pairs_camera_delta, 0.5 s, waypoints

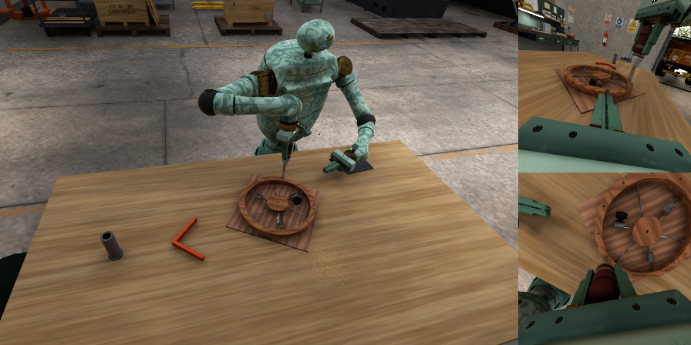R 113 -76 1140, 2 78 63, -50 55 -67, 35. L 295 -12 1229, -83 40 -39, -56 -58 59, 2. Base. Camera 1631, 6 -74 -66

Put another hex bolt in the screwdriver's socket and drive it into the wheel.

R: position x=+1 y=-7 z=-6 rotation rx=+0.2 ry=-1.4 rz=-1.1 grip=-10 | L: position x=+1 y=+0 z=+0 rotation rx=-0.1 ry=+0.2 rz=+0.0 grip=-2 | base forward=+0 left=+1 turn_left=+0.0
